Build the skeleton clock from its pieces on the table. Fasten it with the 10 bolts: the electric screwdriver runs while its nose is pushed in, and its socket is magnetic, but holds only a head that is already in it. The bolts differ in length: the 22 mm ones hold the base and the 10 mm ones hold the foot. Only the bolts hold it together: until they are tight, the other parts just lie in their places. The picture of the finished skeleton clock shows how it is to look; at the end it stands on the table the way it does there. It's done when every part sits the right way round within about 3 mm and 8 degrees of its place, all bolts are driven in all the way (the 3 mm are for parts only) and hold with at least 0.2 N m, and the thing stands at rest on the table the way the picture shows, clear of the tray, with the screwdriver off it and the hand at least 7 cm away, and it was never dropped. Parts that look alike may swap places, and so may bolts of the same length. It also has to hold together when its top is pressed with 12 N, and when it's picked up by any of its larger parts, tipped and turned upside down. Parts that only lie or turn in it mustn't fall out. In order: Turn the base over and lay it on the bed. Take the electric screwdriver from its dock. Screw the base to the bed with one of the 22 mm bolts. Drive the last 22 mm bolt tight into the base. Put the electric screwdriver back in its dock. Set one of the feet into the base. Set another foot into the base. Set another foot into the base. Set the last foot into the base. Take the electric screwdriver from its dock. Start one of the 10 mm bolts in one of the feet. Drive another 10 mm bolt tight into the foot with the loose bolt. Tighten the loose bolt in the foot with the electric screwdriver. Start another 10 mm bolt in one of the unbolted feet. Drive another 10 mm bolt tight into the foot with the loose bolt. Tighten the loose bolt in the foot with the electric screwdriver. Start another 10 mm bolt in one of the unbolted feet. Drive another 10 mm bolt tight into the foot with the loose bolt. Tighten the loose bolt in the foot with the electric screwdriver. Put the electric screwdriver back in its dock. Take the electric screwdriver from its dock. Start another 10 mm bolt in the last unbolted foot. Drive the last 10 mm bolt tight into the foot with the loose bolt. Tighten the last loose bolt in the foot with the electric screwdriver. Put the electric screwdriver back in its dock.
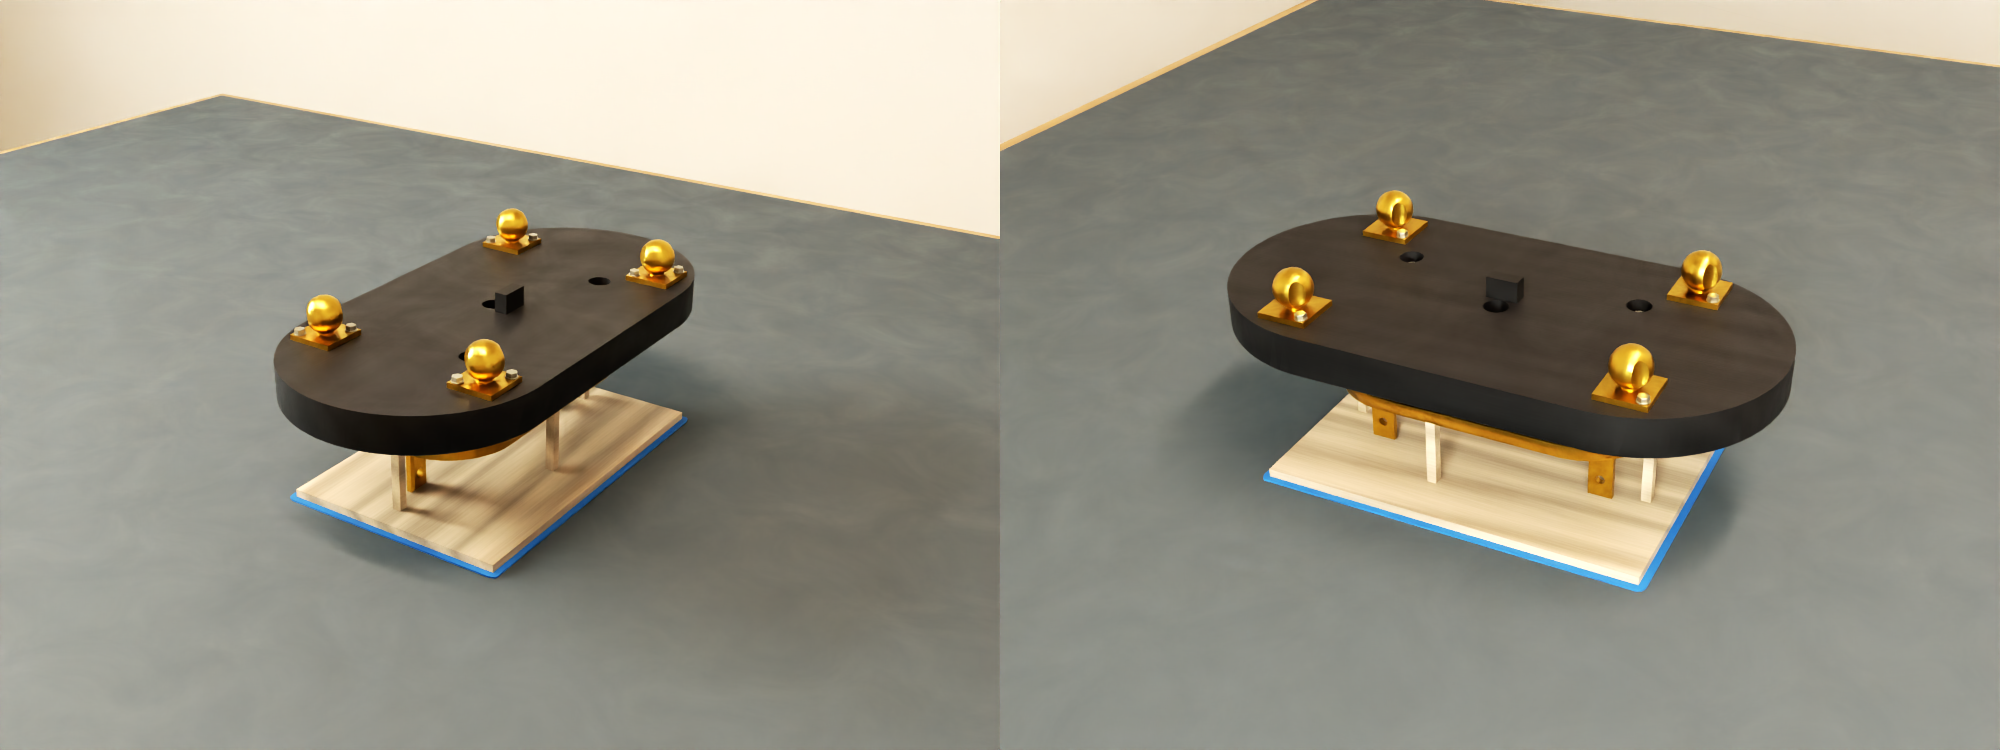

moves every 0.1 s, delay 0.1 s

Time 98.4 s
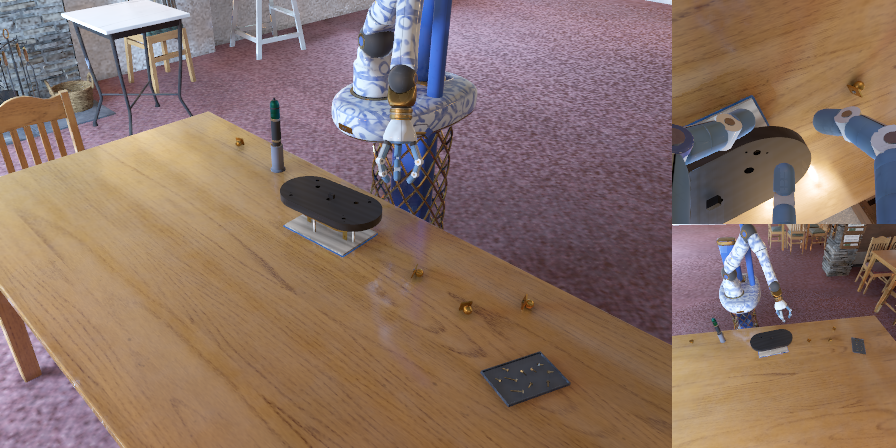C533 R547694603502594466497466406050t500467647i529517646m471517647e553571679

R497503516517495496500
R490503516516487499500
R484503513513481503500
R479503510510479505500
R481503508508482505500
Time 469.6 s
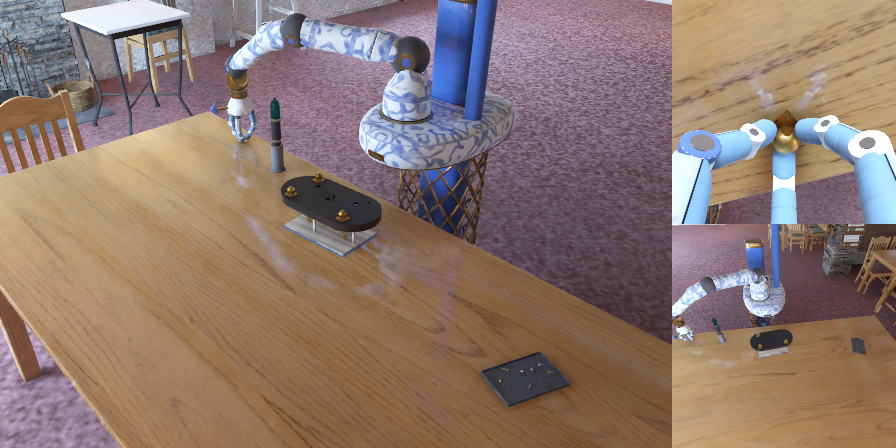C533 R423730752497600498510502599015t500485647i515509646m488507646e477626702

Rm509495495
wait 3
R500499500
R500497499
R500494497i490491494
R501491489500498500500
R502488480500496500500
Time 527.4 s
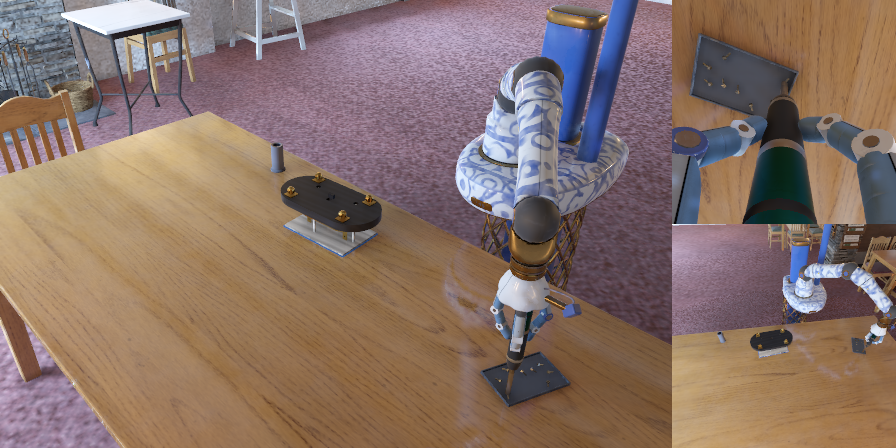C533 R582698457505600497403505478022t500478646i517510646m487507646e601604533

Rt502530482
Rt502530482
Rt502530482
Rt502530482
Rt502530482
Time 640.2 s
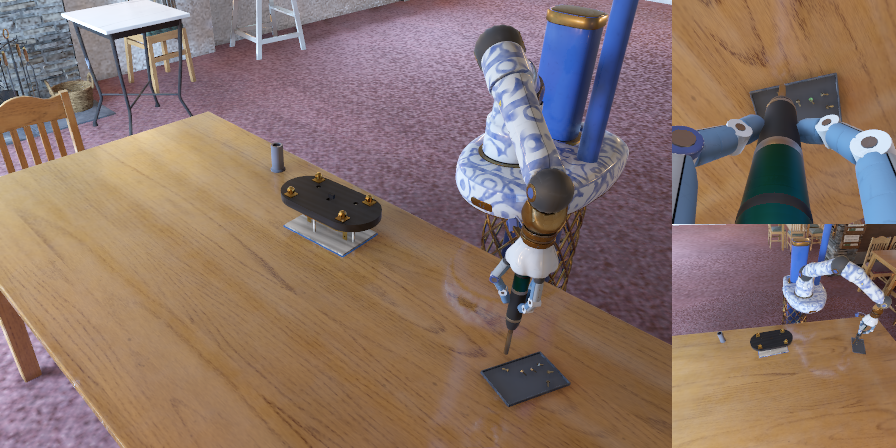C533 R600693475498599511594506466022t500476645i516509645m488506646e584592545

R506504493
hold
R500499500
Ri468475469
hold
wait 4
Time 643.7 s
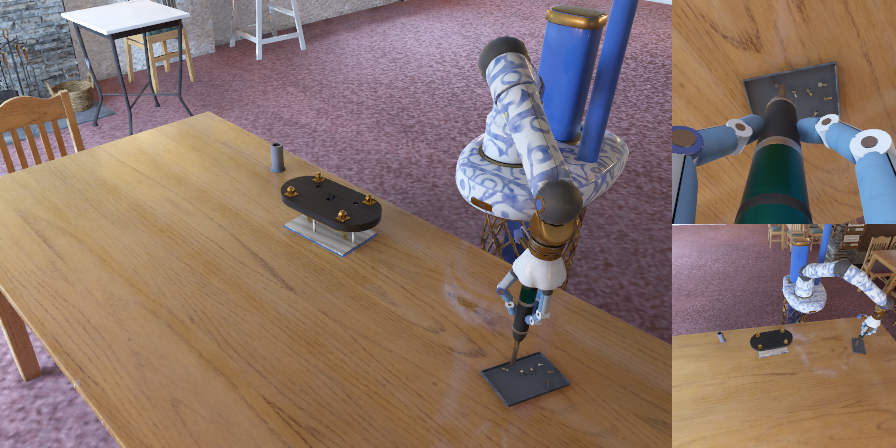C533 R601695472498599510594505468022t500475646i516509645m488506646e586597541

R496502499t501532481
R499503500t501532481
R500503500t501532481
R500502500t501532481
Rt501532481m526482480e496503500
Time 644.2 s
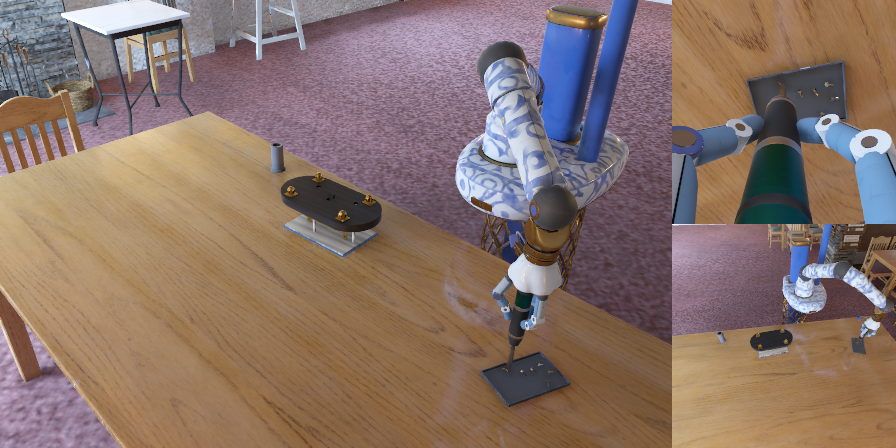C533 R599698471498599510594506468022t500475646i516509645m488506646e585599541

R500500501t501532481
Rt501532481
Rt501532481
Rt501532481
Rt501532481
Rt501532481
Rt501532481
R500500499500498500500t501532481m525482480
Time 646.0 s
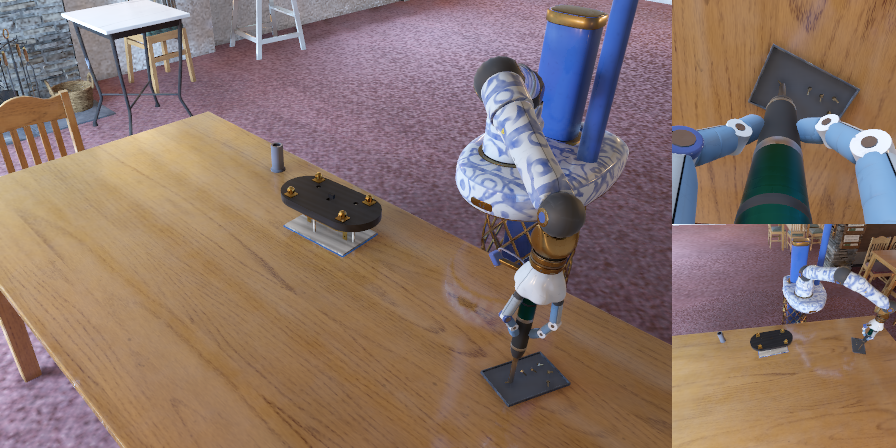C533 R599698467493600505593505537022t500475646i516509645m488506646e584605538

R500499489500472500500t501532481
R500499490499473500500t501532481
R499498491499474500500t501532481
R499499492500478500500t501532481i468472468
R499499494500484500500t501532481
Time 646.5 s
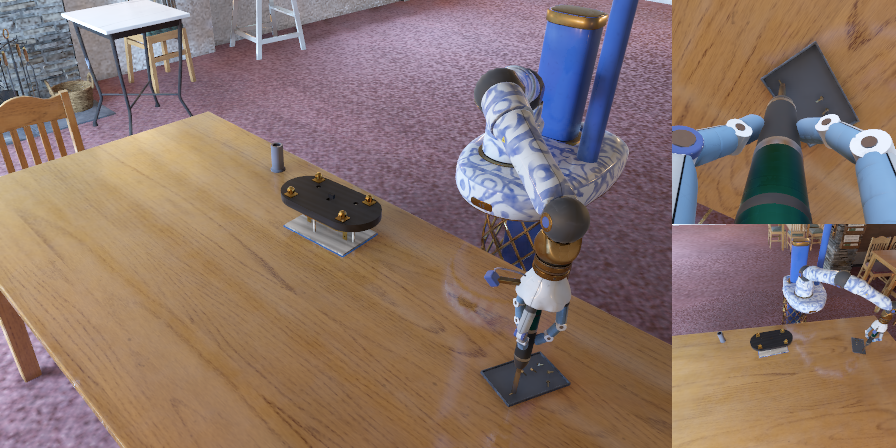C533 R597698464491600501562505578022t500475646i516509645m488506646e584610536

R500499497499491500500t501532480
Rt501532480
Rt501532480m524483481
hold
Rt501532481
Rt501532481
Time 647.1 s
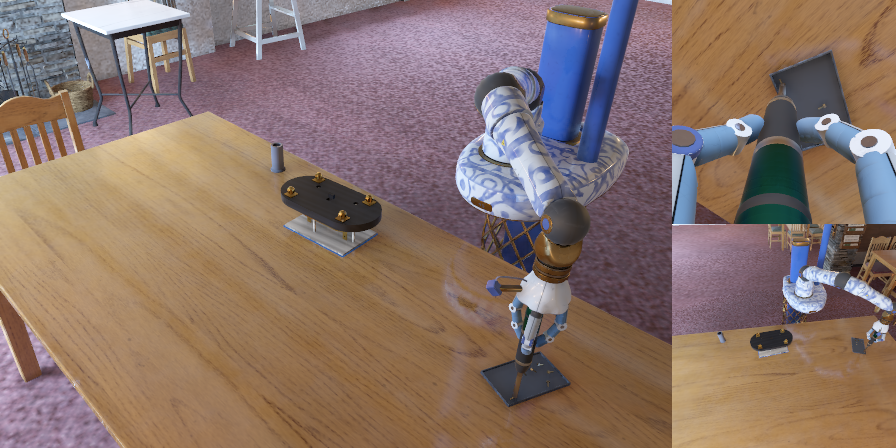C533 R596698462491600499549505587022t500475645i516509645m488506646e584612535

Rt501532481
Rt501532481m524483482
Rt501532481
Rt501532481
Rt501532481
Rt501532481
Rt501532481
Rt501532481
Rt501532481m523483482
Rt501532481
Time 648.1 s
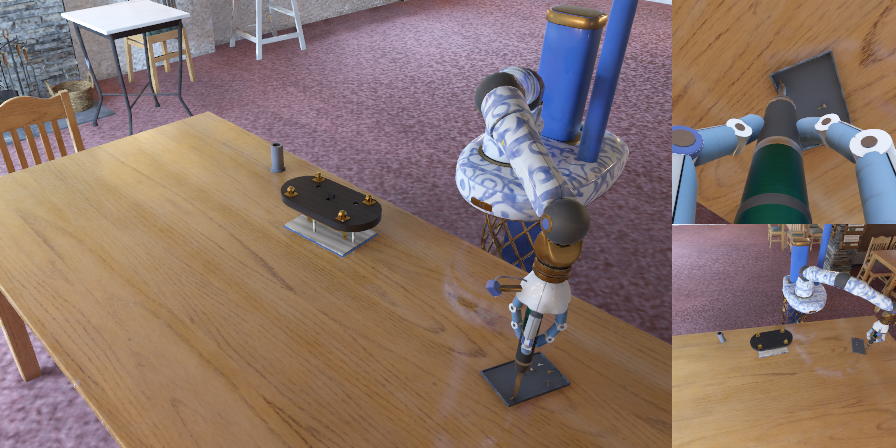C533 R596698462491600499549505587022t500475645i516509645m488506646e584612535

Rt501532481
Rt501532481
Rt501532480
Rt501532481
Rt501532481
Rt501532481i469472468
Rt501532481
Rt501532481
Rt501532481m523483483
Rt501532481
Rt501532481
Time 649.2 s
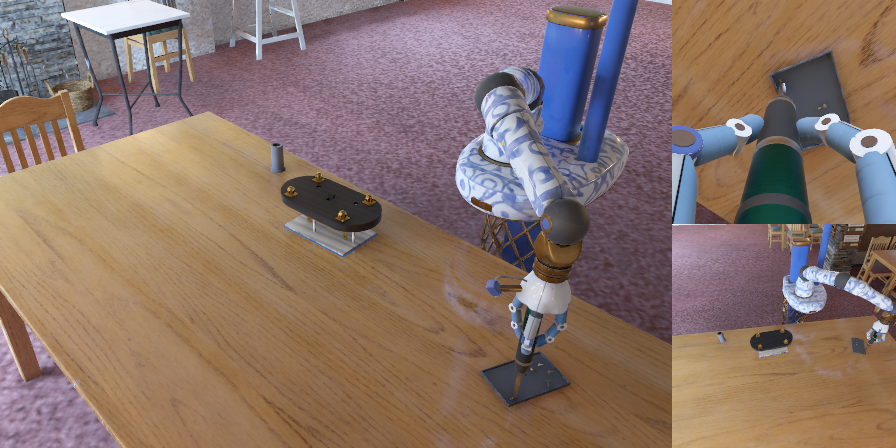C533 R596698462491600499549505587022t500475645i516509645m488506646e584612535

Rt501533481
Rt501533481
R500499500500499500500t501532481
R500499500500496500500t501532481
R499499499500491500500t501533481m522483483
R499499498500485500500t501533480
R498499498500481500500t501533480
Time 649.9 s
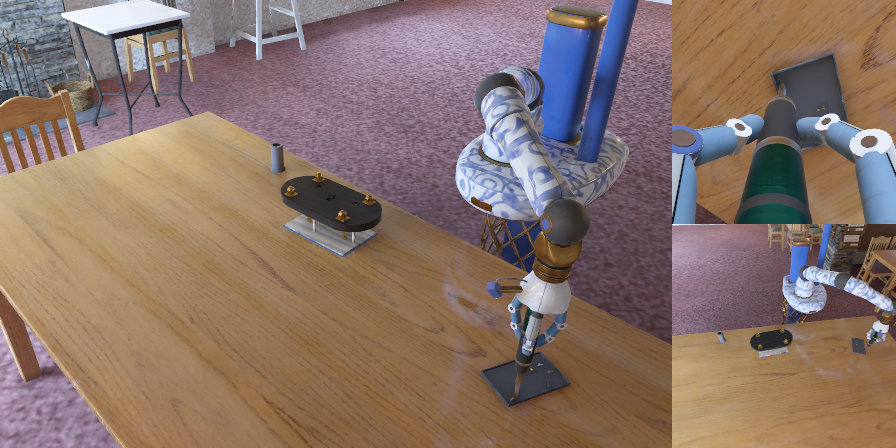C533 R595698462492600499543505590022t500475645i516509645m488506646e584612535

R498499498500484500500t501532480
R497500497500489500500t501532480
R497500497499494500500t501533480
R497500498499498500500t501533481
R497500498t501532480
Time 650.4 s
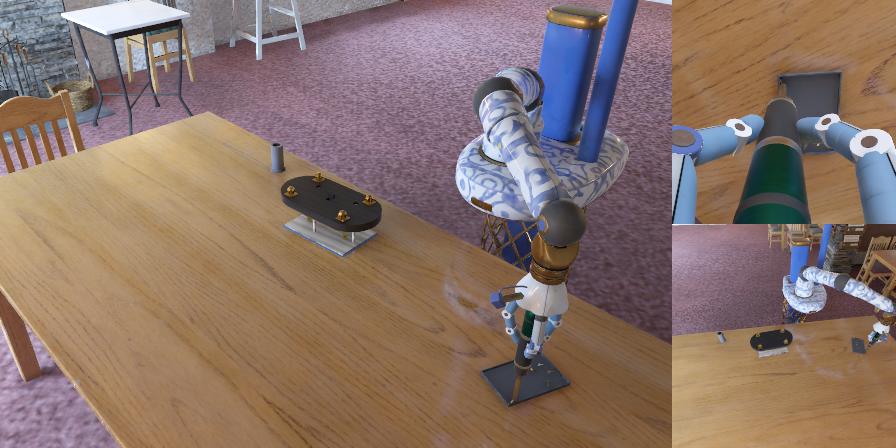C533 R593698461492600497519505598022t500475645i516509645m488506646e584614535

R498500498t501532480
Rt501532480
Rt501532480
Rt501532480
Rt501532480
Rt501533480
Rt501533480
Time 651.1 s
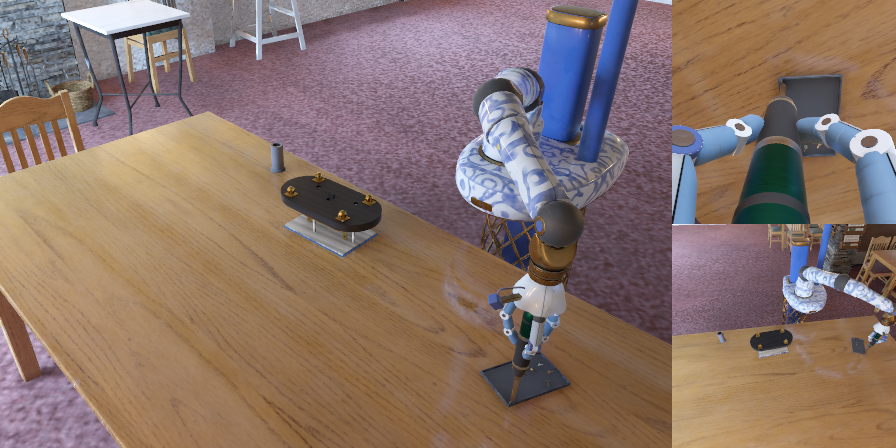C533 R592698461493600497519505598022t500475645i516509645m488506646e584615535

Rt501532481m522483484
Rt501532481
Rt501533481
Rt501533480
Rt501533480
Rt501533481
Rt501533481
Rt501533480
Rt501533480i469471468
Rt501533480m521483484
Rt501533480i469471469
Rt501533480
Rt501533480
Rt501533480
Rt501533480
Rt501533480
Rt501533480
Rt501533480
Rt501533480
Rt501533480
Rt501533480
Rt501533480
Rt501533480
Rt501533481i470471469
Rt501533481m521484485
Rt501533480
Rt501533480
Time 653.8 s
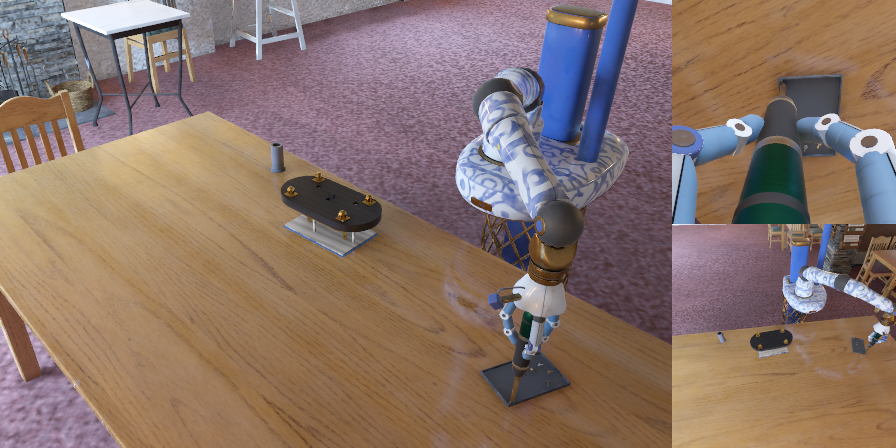C533 R592698461493600497519505598022t500475645i516509645m488506646e584615535

Rt501533481
Rt501533480
R500499500t501533480
R501496500499500501500t501533480
R503494502497501502500t501533480
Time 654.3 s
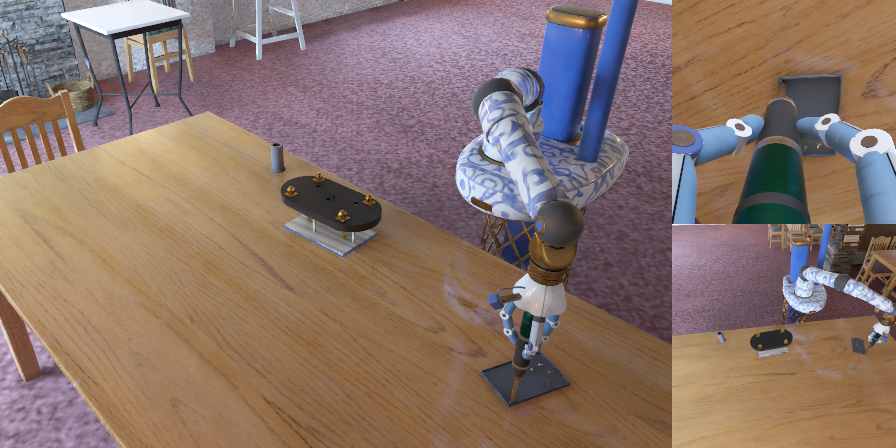C533 R592698461492600497519505598022t500475645i516509645m488506646e584615535

R507492506494502505500t501533480i469471468m520484485e494481509
R511493512491503508500t501533480
R516497517489503510500t501533480
R519502520487504511500t501533480
R519505520486504511500t501533480
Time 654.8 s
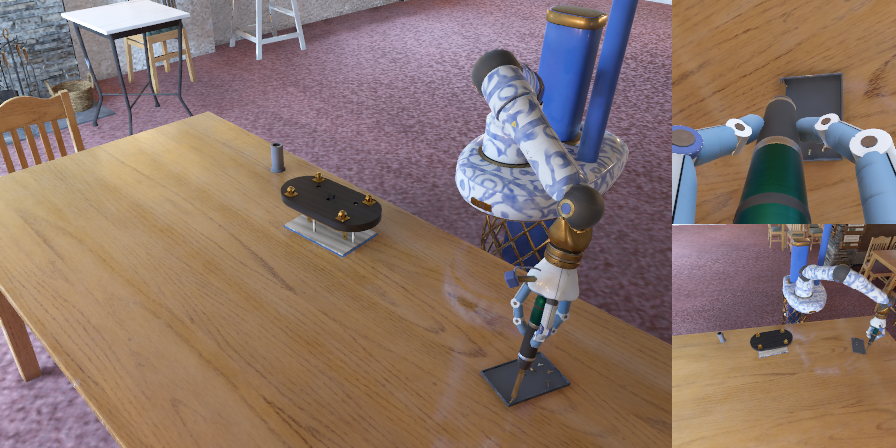C533 R597697466478596482521523595022t500475645i516508645m488506646e583602540

R519507521485504511500t501533480
R518509521485505511500t501533480
R517510520485505511500t501533480
R517512519485504511500t501533480
R516514518485504510500t501533480e530509488
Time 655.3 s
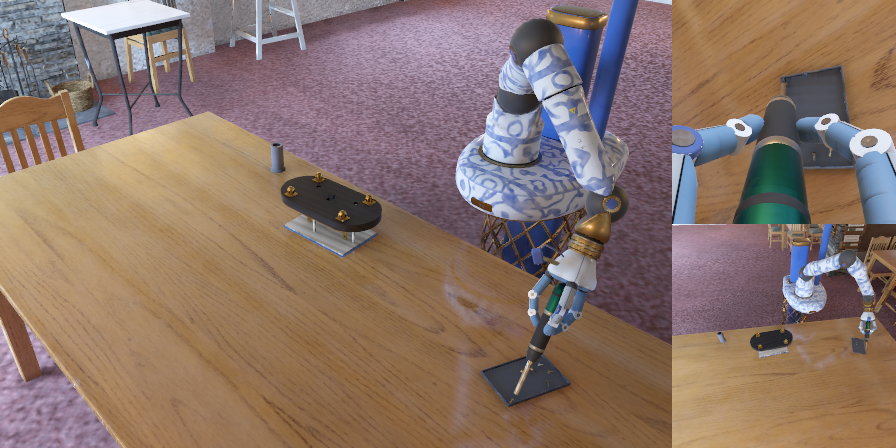C533 R606703475457580459520553582022t500475645i516508645m488506646e600588542

R515517516484504510500t501533480
R515518514484504511500t501533480
R515519513484504511500t501533480
R514520512483503510500t501533480
R512520512483503510500t501533480
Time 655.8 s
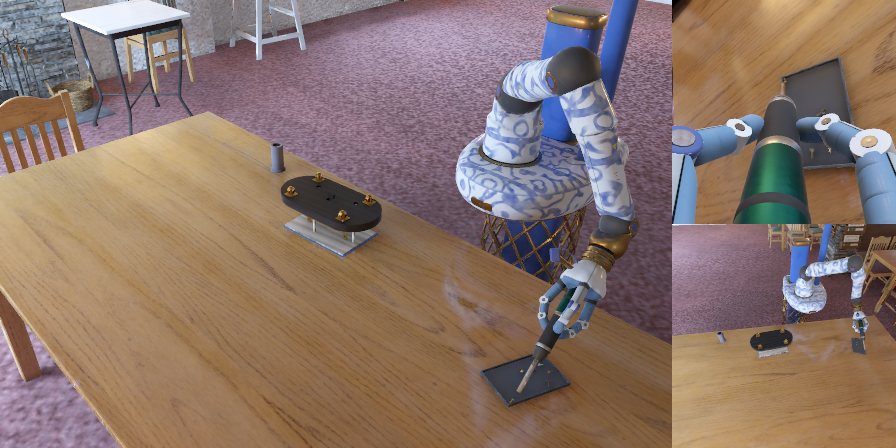C533 R614714481440554441512578561022t500475645i516509645m488506646e617599533

R511520511484502509500t501533480
R509521508486501508500t501533480i470471469
R505518506490502506500t501533480
R503512503494501503500t501533480e508525497
R502507502t501533480
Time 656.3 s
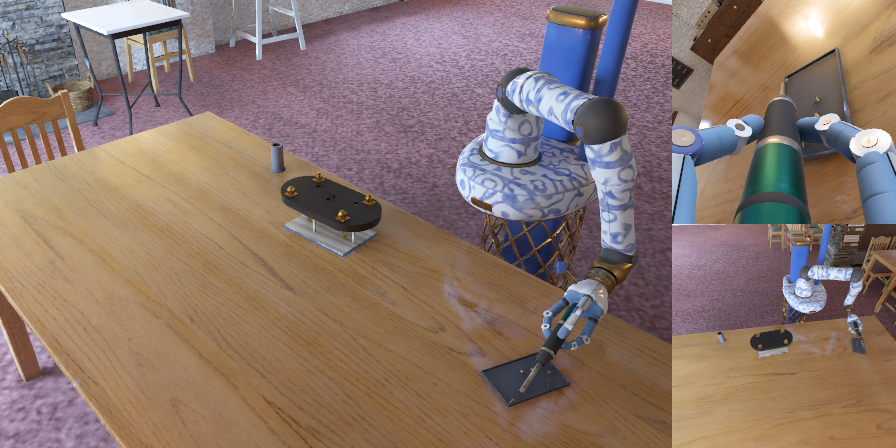C533 R618725484432530433501592539022t500475645i516509645m488506646e633621528

R500503501499500501500t501533480
Rt501533480
Rt501533480
Rt501533480
Rt501533480
Rt501533480
Rt501533480
Rt501533480
Rt501533480
Rt501533480
Rt501533480
Rt501533480
Rt501533480
Rt501533480
Rt501533480
Rt501533480
Rt501533480
Rt501533480
Rt501533480
Rt501533480
Rt501533480
Rt501533480m519483485
Rt501533480
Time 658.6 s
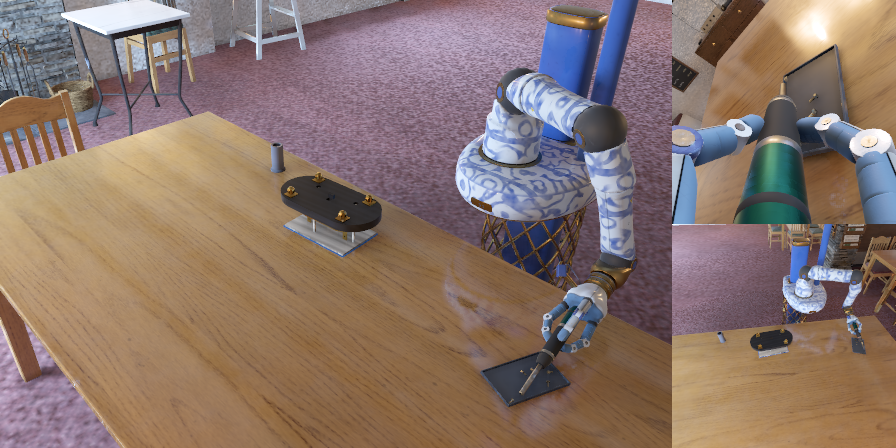C533 R618726484432528433500593538022t500475645i516509645m488506646e633625527

Rt501533480
Rt501533480
R498500499t501533480
R495501498t501533480
R493502497501500500500t501533480m520484486
R493502497t501533480
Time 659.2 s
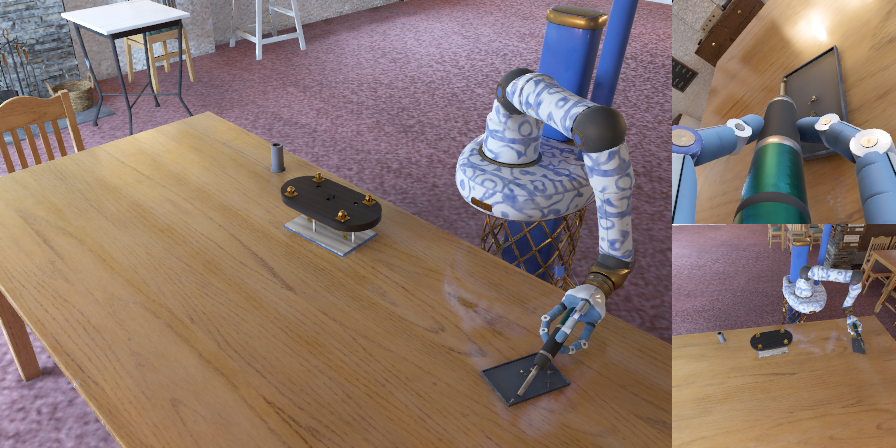C533 R617727484432528433500592538022t500475645i516509645m488506646e633626527

R495501496t501533480
R497500496t501533480
R497500497t501533480i469471469
R497500498t501533480
R497500498502499502500t501533480
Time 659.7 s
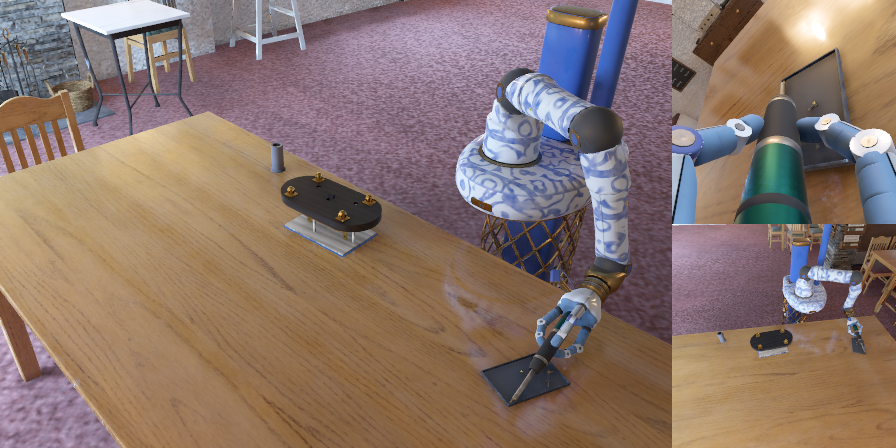C533 R614728482432528433500592539022t500475645i516509645m488506646e631626527

R496500498505497505500t501533480i470471469
R495499499512493512500t501533480
R496499500519489519500t501533480i470472470
R496500500521488523500t501533480
R496500499522487525500t501533480e509497502
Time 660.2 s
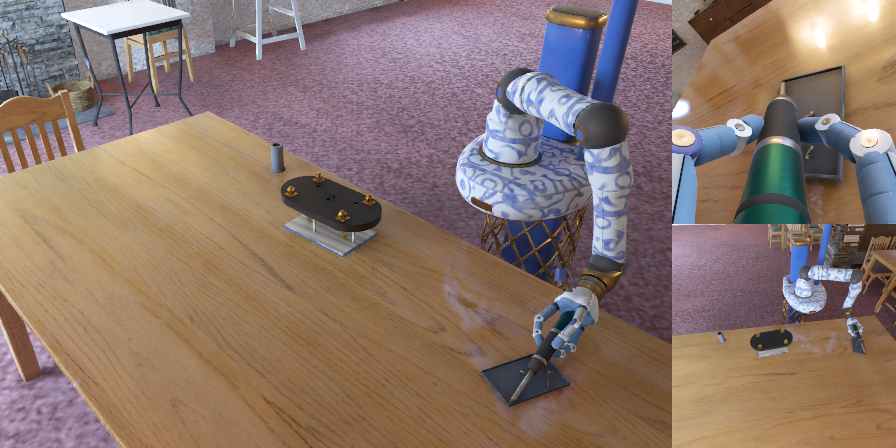C533 R612727483434528431475579556022t500475645i516509645m488506646e634624527

R496499499522487525500t501533480
R496499499522487524500t501533480
R496498499523487525500t501533480i470471469
R496497499523487525500t501533480
R496497499522487524500t501533480e507494504
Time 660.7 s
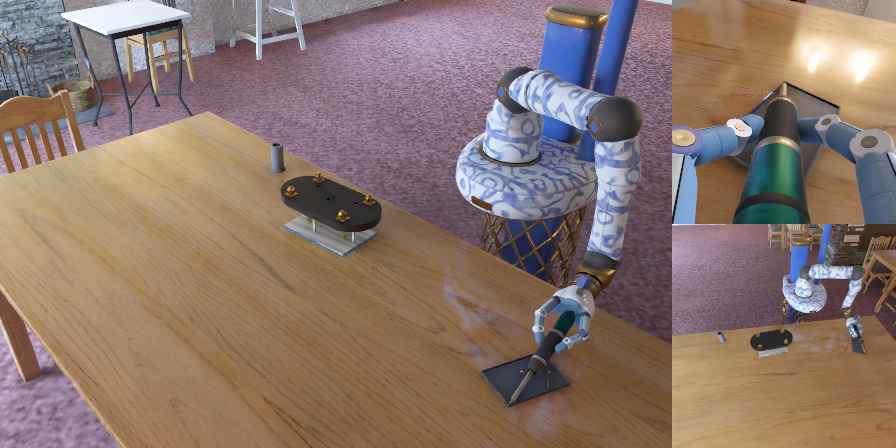C533 R608723484438528427433529568022t500475645i516509645m487506646e640622529

R496498499522488524500t501533480
R496498499518490521500t501533480m520484485
R497498499513492516500t501533480
R497499499508495509500t501533480i469471468
Rt501533480
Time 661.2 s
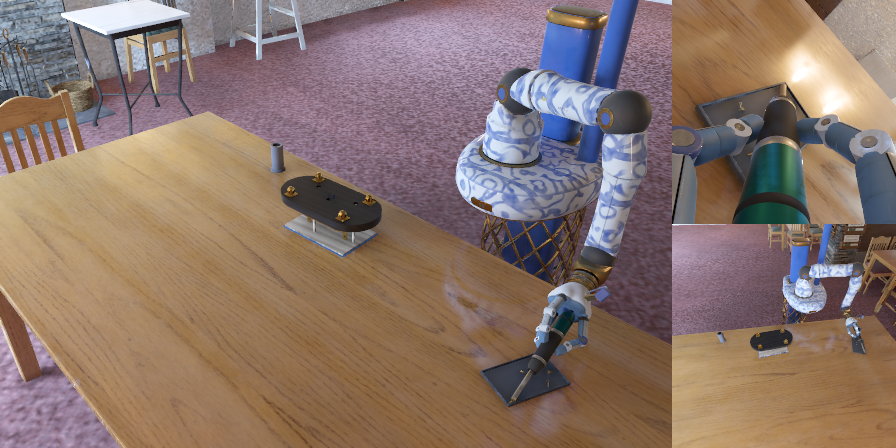C533 R607720483441531425419480555022t500475645i515509645m487505646e645619531

Rt501533480i470471469
Rt501533480
Rt501533480
Rt501533480m521485485
Rt501533480
Rt501533480
Rt501533480
R498499499t501533480
R500498500t501533480
R502497503t501533480
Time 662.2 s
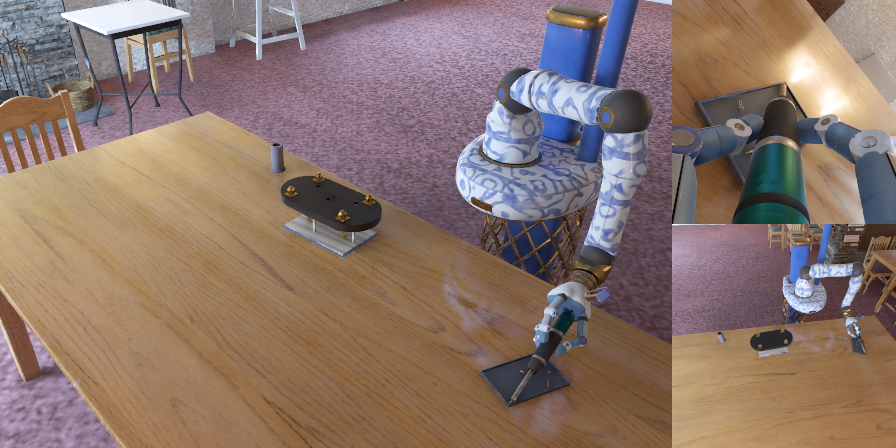C533 R607719483442531425419478554022t500475645i515508645m487505646e646619532

R503497506t501533480i469471468
R504497509t501533480
R504498510t501533480
R503498507t501533480i470471469
Rt501533480
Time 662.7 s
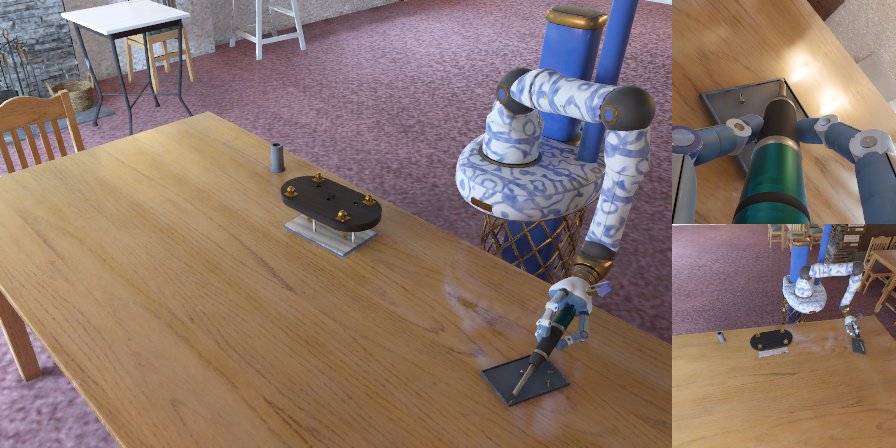C533 R609719487442531425419478554022t500475645i515508645m487505646e647618533

Rt501533480
Rt501533480
Rt501533480
Rt501533480
Rt501533480
Rt501533480
Rt501533480m521486485
Rt501533480
Rt501533480
Rt501533480
Rt501533480
Rt501533480
Rt501533480
Rt501533480
Rt501533480
Rt501533480
Rt501533480
Rt501533480
Rt501533480
Rt501533480
Rt501533480
Rt501533480
Rt501533480
Rt501533480m522486485
Rt501533480
Rt501533480
Rt501533480i470471470
Rt501533480
R500500500t501533480
R501500497t501533480
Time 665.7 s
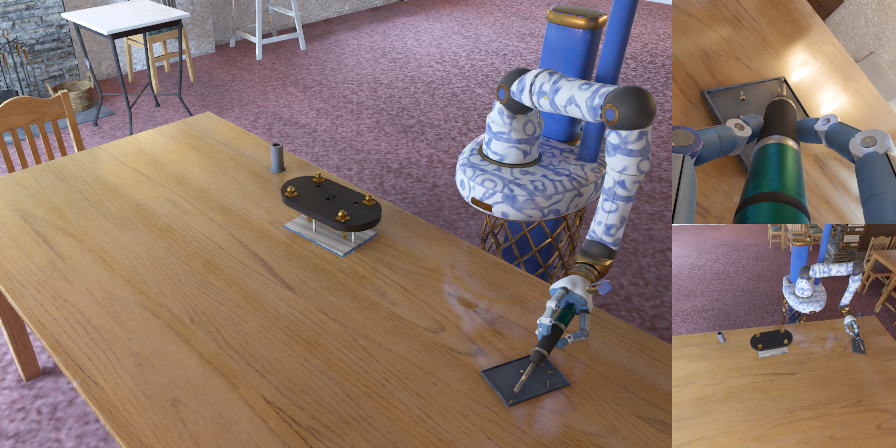C533 R609718487442531425419478554022t500475645i516508645m487505646e647618533

R501501494t501533479i470471469
R500501492t501533479
R498501493t501533480
R497501495t501533480
R497501497t501533480i470471470
